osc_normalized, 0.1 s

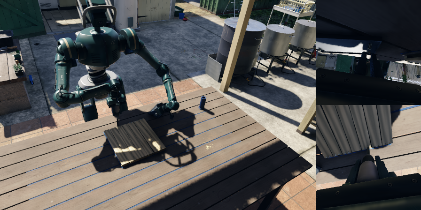R 373 -48 144, 1 0 -100, -6 -100 0, 34. L 356 242 22, -68 -35 -64, 35 -93 13, 11. Base. Camera 1442 -494 1104, -64 46 -61, 54 84 6

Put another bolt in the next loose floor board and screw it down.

[0.000, 0.000, 0.000, 0.000, 0.000, 0.000, 0.56, 0.000, 0.001, -0.005, 0.000, 0.000, 0.000, 0.80, 0.000, 0.000, 0.000]
